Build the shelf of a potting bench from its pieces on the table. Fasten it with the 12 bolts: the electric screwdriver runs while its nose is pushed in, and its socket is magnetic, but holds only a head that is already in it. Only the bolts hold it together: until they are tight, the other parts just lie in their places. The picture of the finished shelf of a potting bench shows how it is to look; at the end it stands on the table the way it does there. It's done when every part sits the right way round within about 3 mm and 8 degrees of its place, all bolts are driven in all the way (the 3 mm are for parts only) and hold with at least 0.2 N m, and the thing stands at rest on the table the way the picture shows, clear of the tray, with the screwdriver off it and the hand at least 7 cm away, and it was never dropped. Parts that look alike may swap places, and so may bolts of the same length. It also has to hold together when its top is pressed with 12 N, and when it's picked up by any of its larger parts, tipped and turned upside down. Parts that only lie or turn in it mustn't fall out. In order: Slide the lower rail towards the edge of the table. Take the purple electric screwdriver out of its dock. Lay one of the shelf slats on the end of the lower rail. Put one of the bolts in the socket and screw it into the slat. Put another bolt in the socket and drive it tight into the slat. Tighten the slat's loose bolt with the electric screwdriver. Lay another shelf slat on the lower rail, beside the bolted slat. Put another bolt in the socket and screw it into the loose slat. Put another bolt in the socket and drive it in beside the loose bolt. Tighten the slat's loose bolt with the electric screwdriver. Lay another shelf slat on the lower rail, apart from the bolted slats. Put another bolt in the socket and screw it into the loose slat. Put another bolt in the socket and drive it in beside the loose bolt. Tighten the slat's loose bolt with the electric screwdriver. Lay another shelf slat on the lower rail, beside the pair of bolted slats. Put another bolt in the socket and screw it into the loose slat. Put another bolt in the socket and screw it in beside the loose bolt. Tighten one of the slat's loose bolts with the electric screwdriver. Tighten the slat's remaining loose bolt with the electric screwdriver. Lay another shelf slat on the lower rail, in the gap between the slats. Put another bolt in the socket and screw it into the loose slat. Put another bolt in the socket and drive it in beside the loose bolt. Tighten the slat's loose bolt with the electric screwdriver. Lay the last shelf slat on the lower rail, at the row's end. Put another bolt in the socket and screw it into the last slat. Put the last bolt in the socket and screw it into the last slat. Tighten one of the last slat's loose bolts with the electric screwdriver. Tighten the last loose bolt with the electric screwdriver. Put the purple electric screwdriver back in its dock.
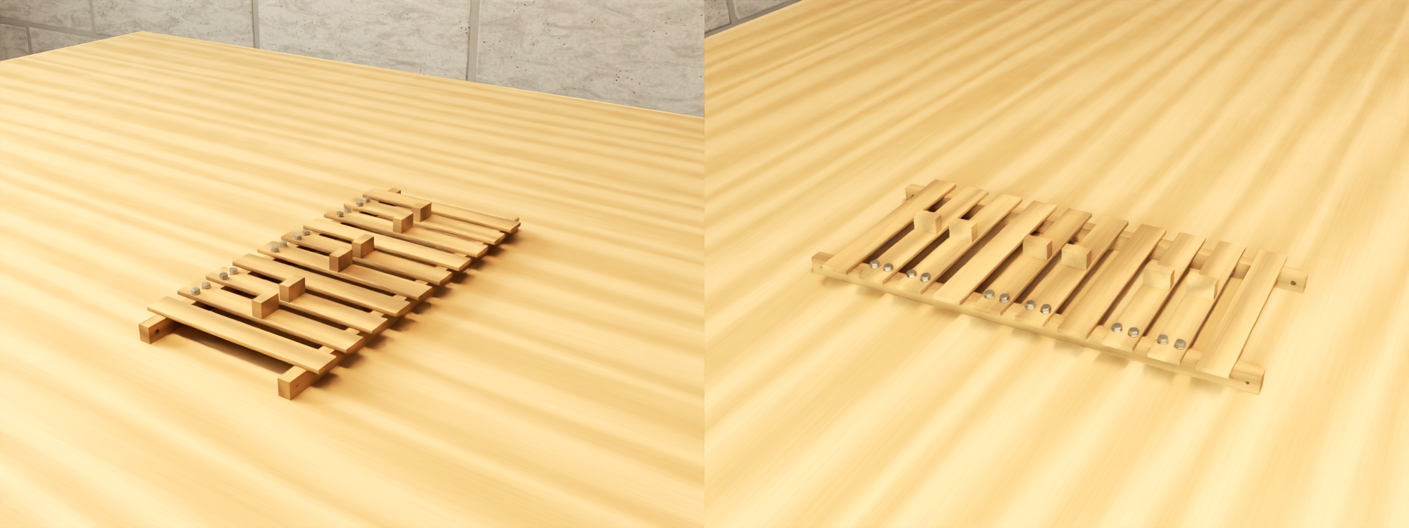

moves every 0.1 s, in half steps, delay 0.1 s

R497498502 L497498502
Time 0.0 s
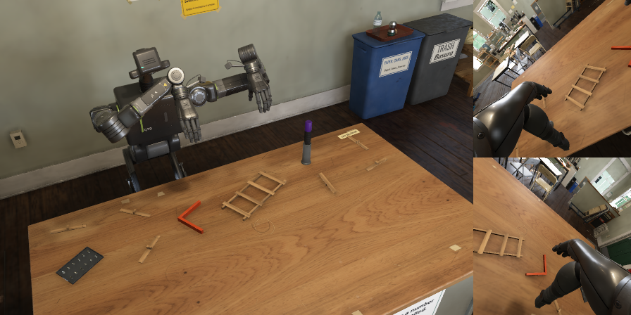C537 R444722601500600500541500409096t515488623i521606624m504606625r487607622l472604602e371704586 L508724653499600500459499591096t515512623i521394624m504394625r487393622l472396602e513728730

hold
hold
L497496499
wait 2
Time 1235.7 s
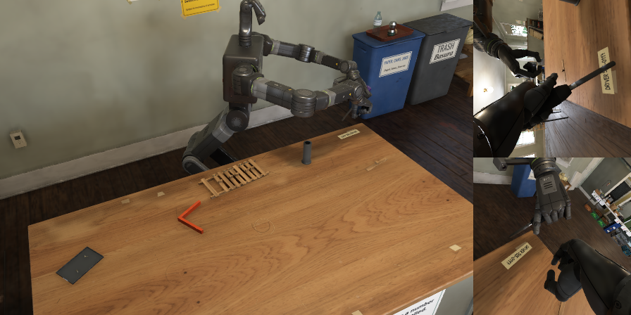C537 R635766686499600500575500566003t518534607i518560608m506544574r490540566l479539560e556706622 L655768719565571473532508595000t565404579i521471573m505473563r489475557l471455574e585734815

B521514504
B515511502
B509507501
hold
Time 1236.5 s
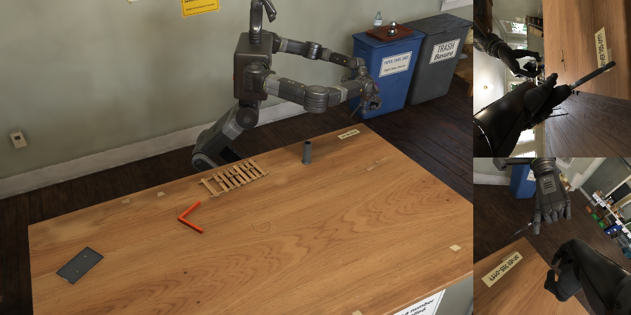C537 R646765693499600500574500567003t518534607i518560608m506544574r490540566l479539560e569706628 L666768727565571473531507595000t565404579i521471573m505473563r489475557l471455574e594734821

hold
hold
hold
hold
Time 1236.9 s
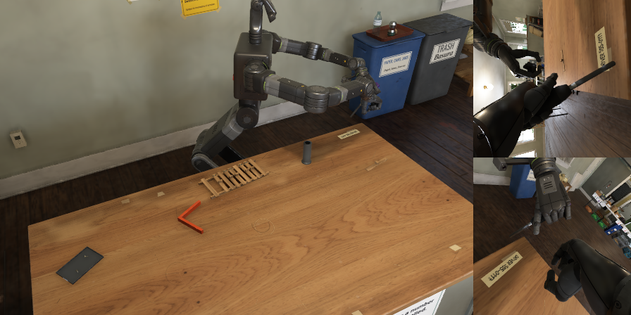C537 R646766693499600500574500567003t518534607i518560608m506544574r490540566l479539560e569706628 L666768727565571473530507595000t565404579i521471573m505473563r489475557l471455574e594734821

hold
hold
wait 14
R499502494t500498500i500502500
R503510482
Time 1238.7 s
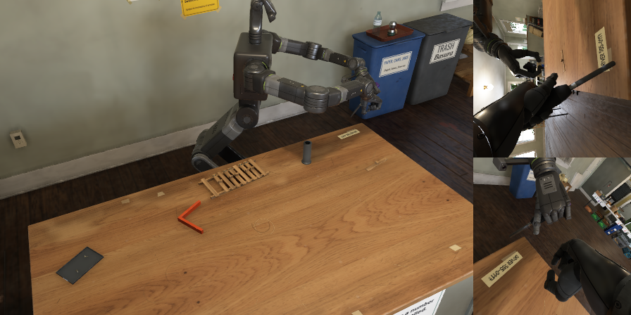C537 R646766693499600500574500567003t518534607i518560608m506544574r490540566l479539560e569706628 L666768727565571473531507595000t565404579i521471573m505473563r489475557l471455574e594734821

R511524459500502500500t500495500i499504500
R519538438500504500500
R523550420500506500500
R522556411500506500500t500499500
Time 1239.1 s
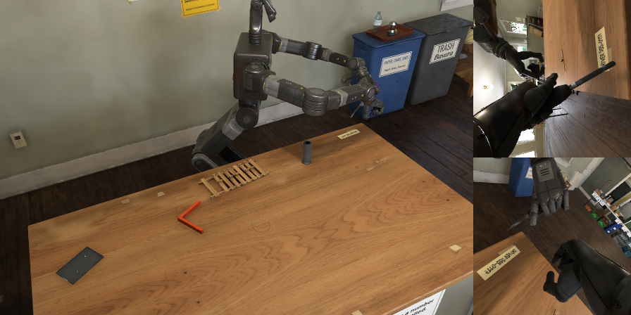C537 R648770686499600500575500566009t518530606i518564608m506544574r490540566l479539560e567710627 L666768727565571473531507595000t565404579i521471573m505473563r489475557l471455574e594734821

R521556405499506498500
R519556406499504498500e491534496
R521554409499504498500
R522556411500506500500
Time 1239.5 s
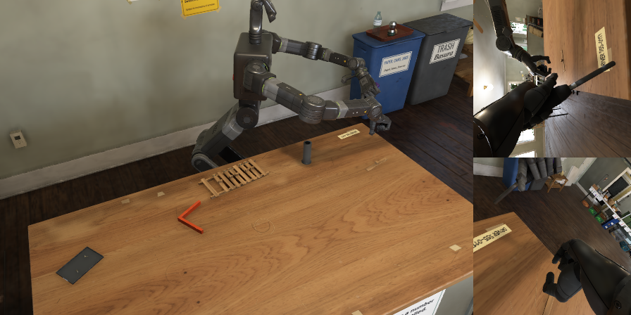C537 R653782668499600501577500563010t518529606i518565608m506544574r490540566l479539560e565717625 L666768726565571473531507595000t565404579i521471573m505473563r489475557l471455574e595734821

R521558414500506500500
R521556416
R518546427499504498500
R514532448
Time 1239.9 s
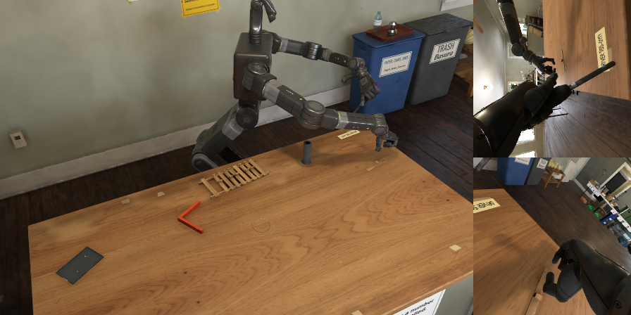C537 R658793650499600501579500561010t518529606i518565608m506544574r490540566l479539560e566725628 L666768726565571474530507595000t565404579i521471573m505473563r489475557l471455574e595734821

R508516470
hold
hold
hold
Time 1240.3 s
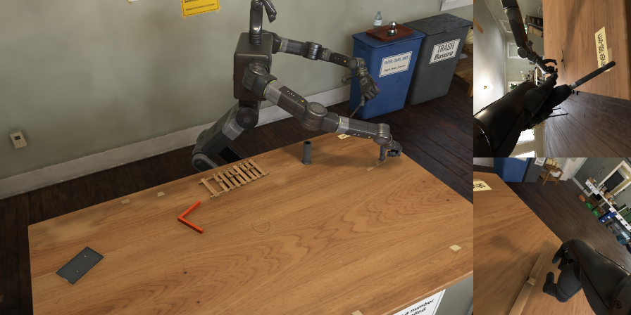C537 R660798643500600501580500560010t518529606i518565608m506544574r490540566l479539560e568729633 L666768726565571474531507595000t565404579i521471573m505473563r489475557l471455574e595734821

hold
R498498501
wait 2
R497496502
hold
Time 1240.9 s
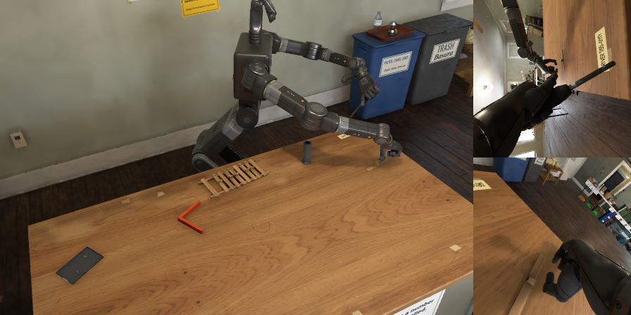C537 R660798643500600501580500560010t518529606i518565608m506544574r490540566l479539560e568729633 L666768726565571474530507595000t565404579i521471573m505473563r489475557l471455574e595734821

hold
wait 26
R490500499
R478506499500502500500
R465512495
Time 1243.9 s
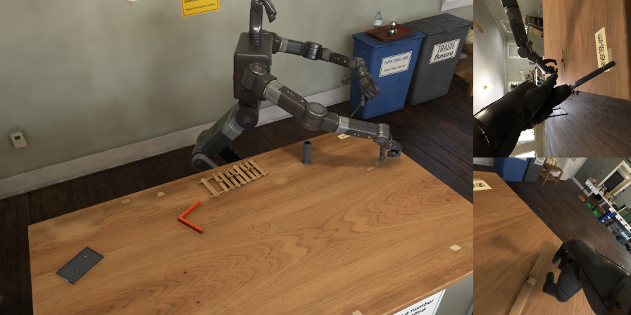C537 R660798643500600501580500560010t518529606i518565608m506544574r490540566l479539560e568729632 L666768726565571474531507595000t565404579i521471573m505473563r489475557l471455574e595734821

R454514497e466498465
R459516496
R468518500
R483520503
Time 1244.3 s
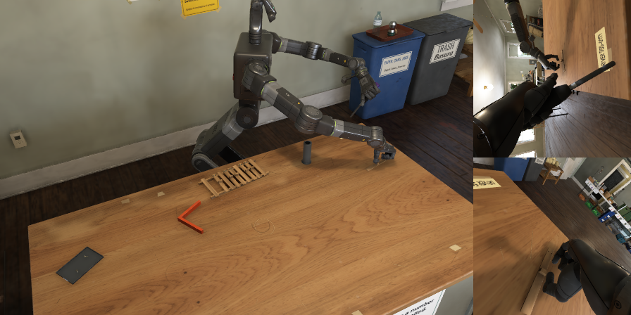C537 R652802641500600501581500559010t518529606i518565608m506544574r490540566l479539560e561729625 L666768726565571474531507595000t565404579i521471573m505473563r489475557l471455574e594734821

R495520503
R500514504
hold
hold
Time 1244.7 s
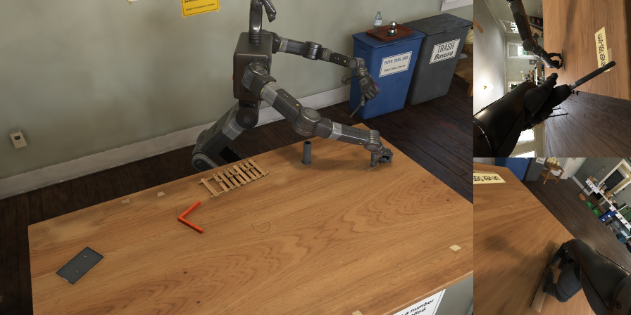C537 R651806642500600501581500559010t518529606i518565608m506544574r490540566l479539560e560731625 L666768726565571474530507595000t565404579i521471573m505473563r489475557l471455574e594734821

Rt500501500i500499500
Rt500505500i501495500
hold
Ri501495500
Rt500502500i500495500
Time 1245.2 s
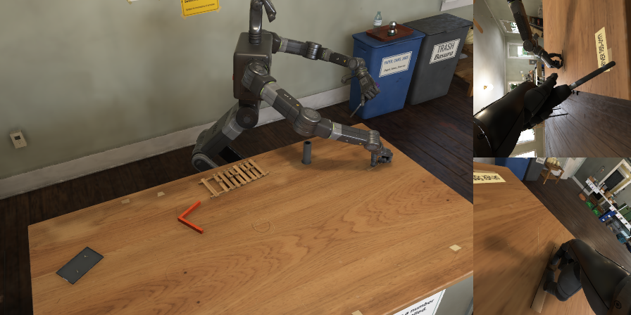C537 R651806642500600501581500559005t518533607i518561608m506544574r490540566l479539560e560731625 L666768726565571474531507595000t565404579i521471573m505473563r489475557l471455574e594734821

hold
Rt500502500
Rt500502500
Rt500503500
Rt500499499i500498499
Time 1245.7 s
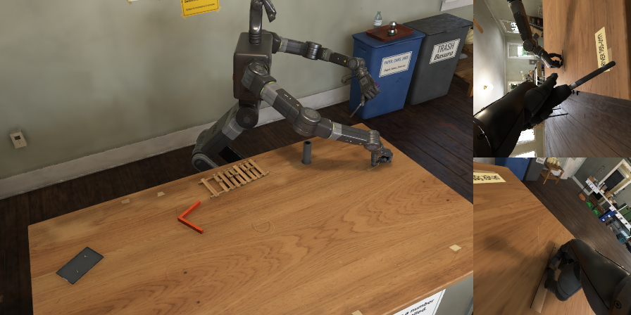C537 R651806642500600501581500559000t518536607i518557608m507544574r490540566l479539560e560731625 L666768726565571474531507595000t565404579i521471573m505473563r489475557l471455574e594734821

Rt500500498i501496498m500500497r500500497l500500498
hold
Rt500502499m500500497l501500497
R498490501t500503499m500500497r500500497
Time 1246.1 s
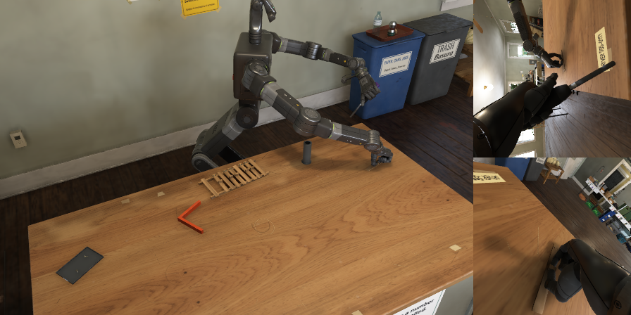C537 R651806642500600501581500559000t518535606i519555607m507544571r490540564l479539558e560731625 L666768726565571474531507595000t565404579i521471573m505473563r489475557l471455574e594734821

R498482501m500500497l501500498
R498468501m500500497r500500497l500500498
R497456499m500500497r500501498
R498450501l500501498
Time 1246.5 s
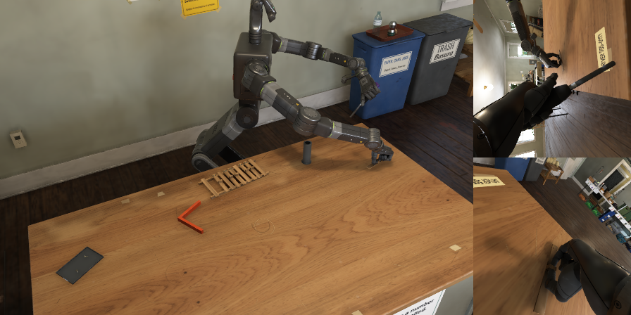C537 R651802642500600501581500559000t517535606i519555607m507544568r490540561l479539555e560730624 L666768726565571474531507595000t565404579i521471573m505473563r489475557l471455574e594734821

R501454502r499501499
R499468503r499501499l500501499
hold
hold
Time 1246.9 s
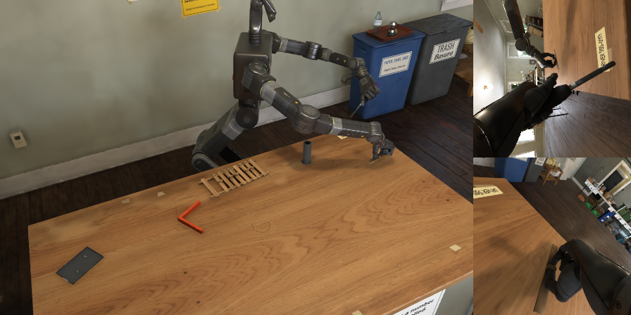C537 R651795642500600501581500559000t517535606i519555607m507544566r490542559l479540554e559726622 L666768726565571474531507595000t565404579i521471573m505473563r489475557l471455574e594734821

R498498501
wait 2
Rt501503499
hold
Ri500497499
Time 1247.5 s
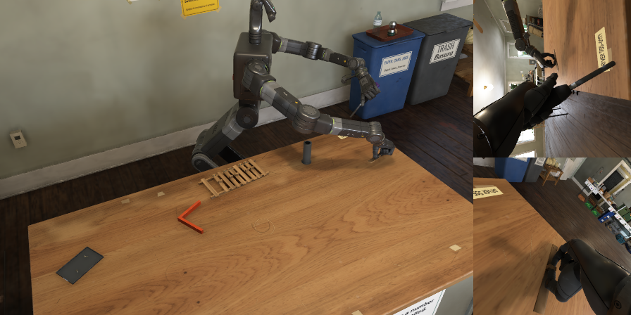C537 R651795641500600501581500559000t518536606i519555607m507544566r490542559l479540554e559726622 L666768726565571474531507595000t565404579i521471573m505473563r489475557l471455574e594734821

hold
hold
hold
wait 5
Rt500502500
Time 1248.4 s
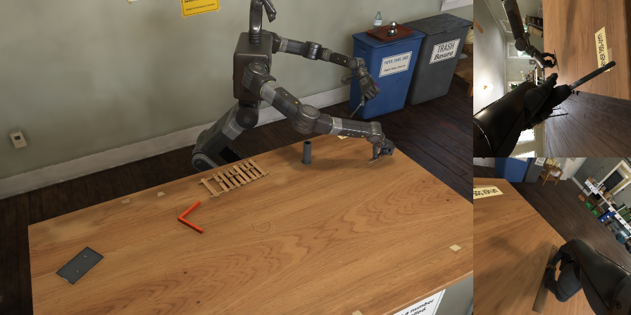C537 R651795641500600501581500559000t518536606i519555608m507544566r490542559l479540554e559726622 L666768726565571474531507595000t565404579i521471573m505473563r489475557l471455574e594734821

hold
hold
Rt501503499
hold
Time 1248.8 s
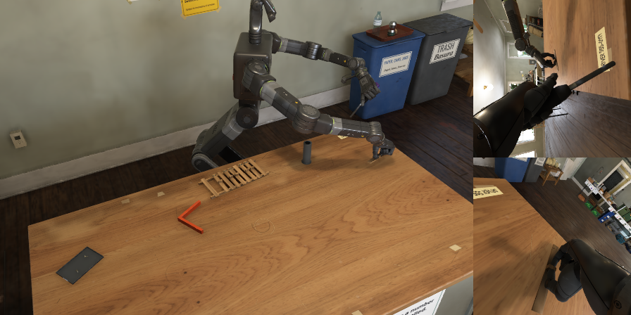C537 R651795641500600501581500559000t518535606i519555608m507544566r490542559l479540554e559726622 L666768726565571474531507595000t565404579i521471573m505473563r489475557l471455574e594734821

hold
Rt500503499
hold
hold
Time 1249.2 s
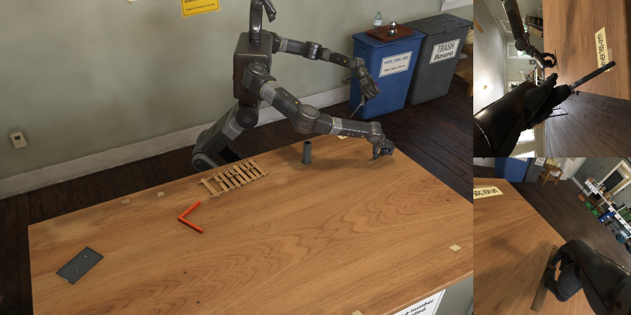C537 R651795641500600501581500559000t518536606i519555608m507544566r490542559l479540554e559726622 L666768726565571474531507595000t565404579i521471573m505473563r489475557l471455574e594734821

hold
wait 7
R498488501e503490498
R498478501
R498470501
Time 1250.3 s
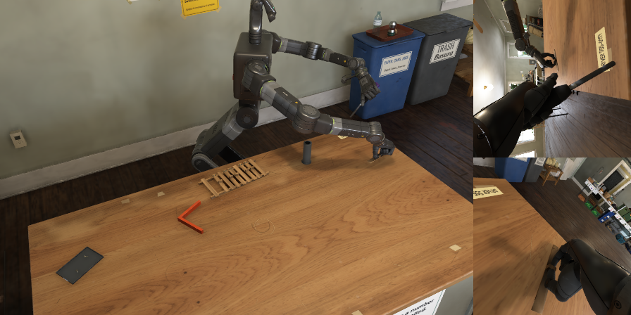C537 R651795641500600501581500559000t518536606i519555608m507544566r490542559l479540554e559725622 L666768726565571473531507595000t565404579i521471573m505473563r489475557l471455574e594734821

R497472502
R497482502
hold
hold
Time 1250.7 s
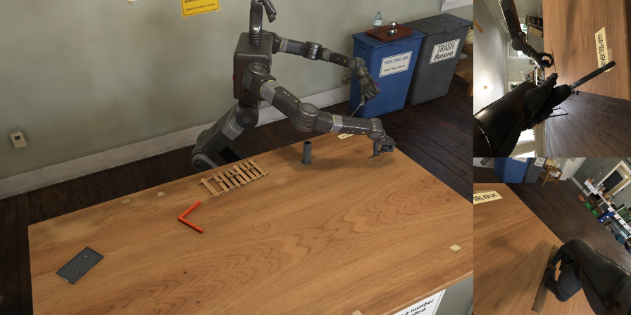C537 R651790641500600501581500559000t518536606i519555608m507544566r490542559l479540554e558722621 L666768726565571473531507595000t565404579i521471573m505473563r489475557l471455574e595734821

R499496503
hold
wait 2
B497504500
B489514500
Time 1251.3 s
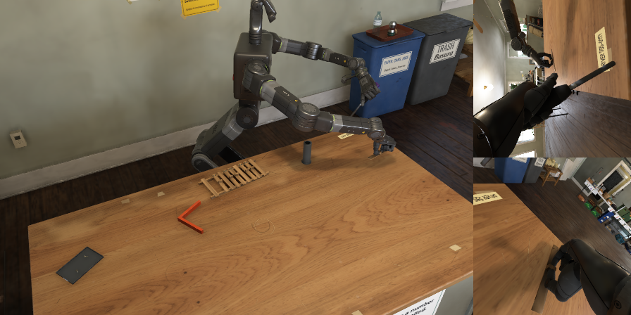C537 R651790641500600501581500559000t518536606i519555608m507544566r490542559l479540554e558722621 L666768726565571474531507595000t565404579i521471573m505473563r489475557l471455574e595734821

B482525500
B479529500
B483523500
hold
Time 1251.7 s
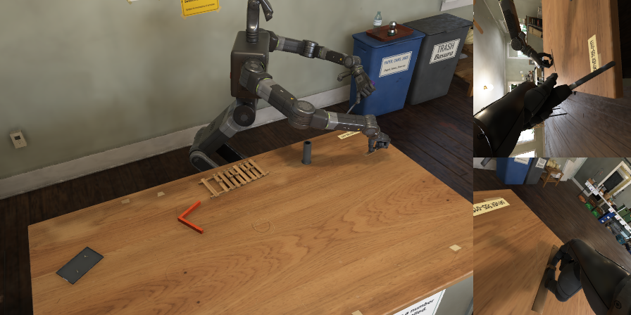C537 R646790651500600501580500559000t518536606i519555608m507544566r490542559l479540554e553722629 L661768736566571473531507595000t565404579i521471573m505473563r489475557l471455574e589734831

B496498499
B493490497
B487485494
B481481492
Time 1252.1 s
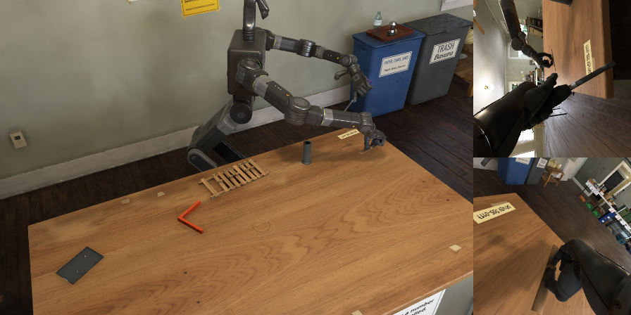C537 R643791652499600501581500559000t518536606i519555608m507544566r490542559l479540554e550723632 L659769736565571473531508595000t565404579i521471573m505473563r489475557l471455574e587734831

B475476490
B471472488
B466467486
B462463484
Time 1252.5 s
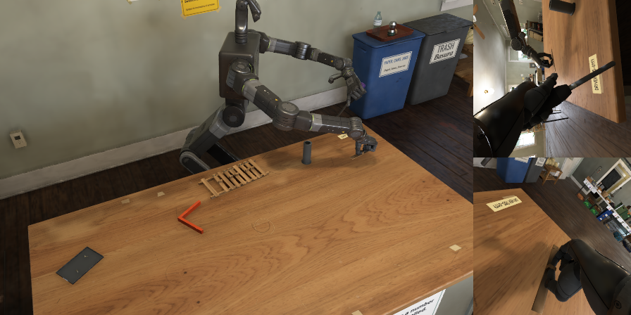C537 R629789640500600500582500557000t518536606i519555608m507544566r490542559l479540554e535722621 L646768725565571471534508594000t565404579i521471573m505473563r489475557l471455574e578734821

B458459482
B455456481
B452453480
B450451479
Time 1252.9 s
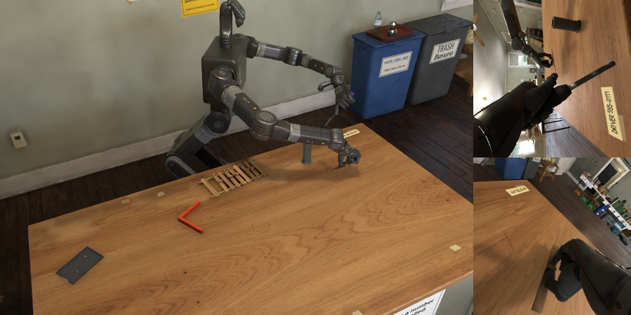C537 R604790619500600501585500552000t518536606i519555608m507544566r490542559l479540554e510722606 L626768703563571468538507592000t565404579i521471573m505473563r489475557l471455574e562734803

B448450478
B447449478
B446448478
B446447478
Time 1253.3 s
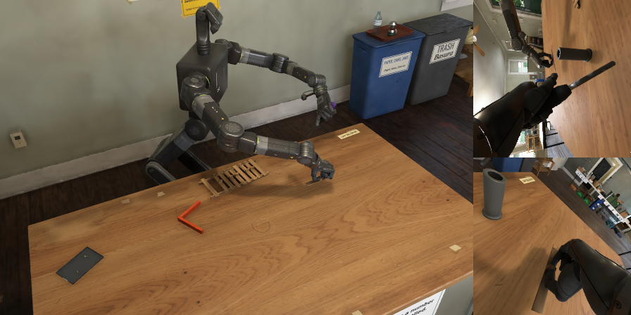C537 R571790595500600501588500547000t518536606i519555608m507544566r490542559l479540554e477722588 L598768677561571464544507590000t565404579i521471573m505473563r489475557l471455574e541734781

B446447478
B447449478
B448451478
B452453479
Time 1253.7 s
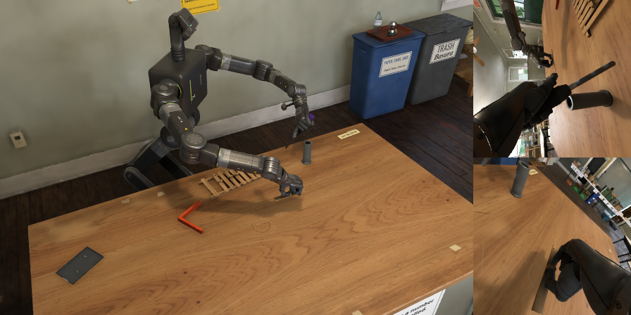C537 R536790573500600501591500541000t518536606i519555608m507544566r490542559l479540554e441722572 L568768653559571461549507587000t565404579i521471573m505473563r489475557l471455574e518734760

B455455481
B458459483
B461463484
B465466485
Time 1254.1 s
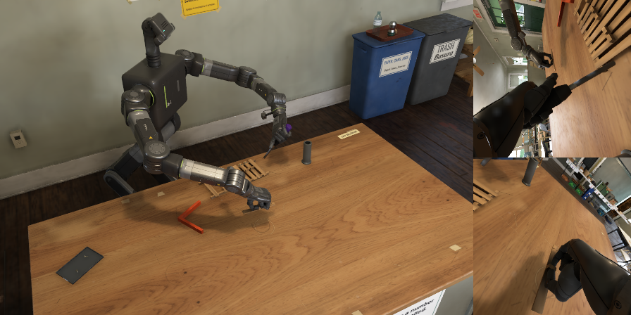C537 R504790555500600501593500536000t518536606i519555608m507544566r490542559l479540554e410722559 L541768633556571458554507584000t565404579i521471573m505473563r489475557l471455574e497734743

B470470487
Ri501496498 B475475490
B480480492
B485485494
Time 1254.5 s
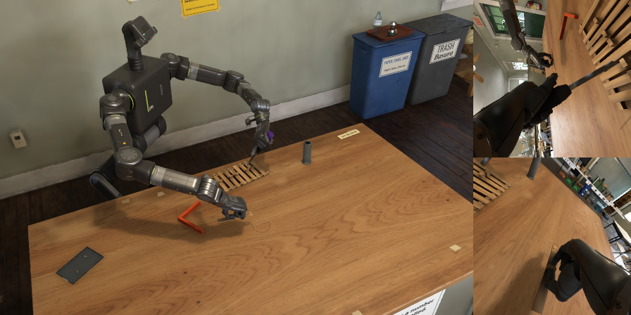C537 R481790544500600501595500532000t518536606i519555608m507544566r490542559l479540554e387722552 L521768621555571455557507582000t565404579i521471573m505473563r489475557l471455574e482734732

B490490496
Rt501502499i500497498
hold
hold
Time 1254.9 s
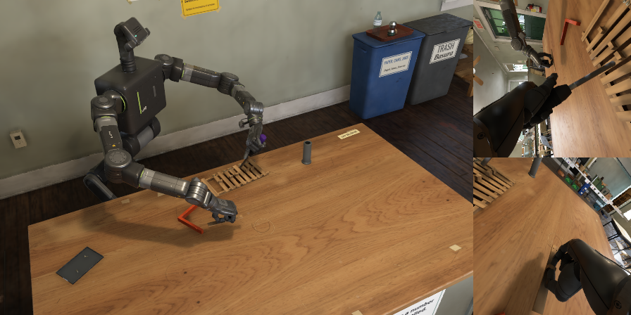C537 R474790541500600501595500531000t518536606i519555608m507544566r490542559l479540554e380723550 L514768617554571455558507581000t565404579i521471573m505473563r489475557l471455574e476734729

Rt500503499
hold
hold
hold
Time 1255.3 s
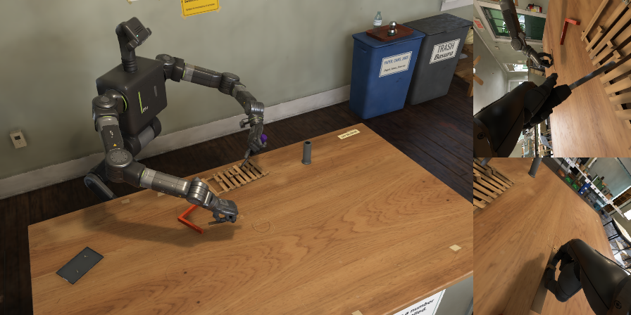C537 R474790541500600501595500531000t518535606i519554608m507544566r490542559l479540554e380722550 L515768617554571454559507581000t565404579i521471573m505473563r489475557l471455574e476734729

hold
hold
hold
hold
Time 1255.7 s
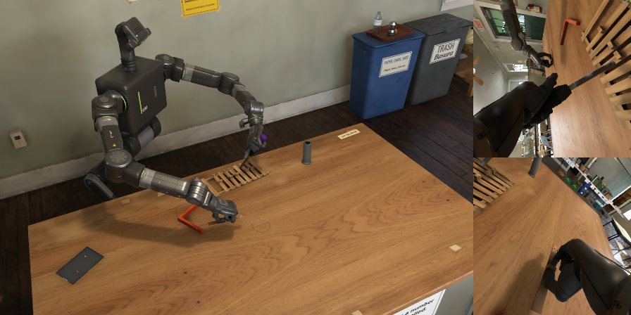C537 R474790541500600501595500531000t518535606i519555608m507544566r490542559l479540554e380722550 L515768617554571455558507581000t565404579i521471573m505473563r489475557l471455574e476734729

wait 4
R497496511500494500500
R496496521500486500500
R491498536500476500500
R489498545500468500500
